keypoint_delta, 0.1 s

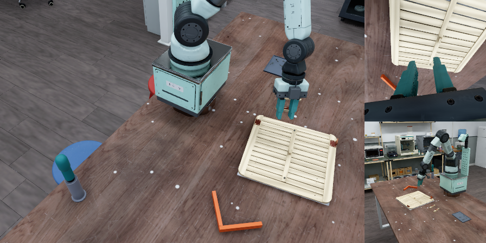R 344 724 708, -1 96 -28, 100 1 1, 30. Camera 903, 0 73 68, 100 0 0

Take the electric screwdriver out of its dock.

R462487459495501505504502505
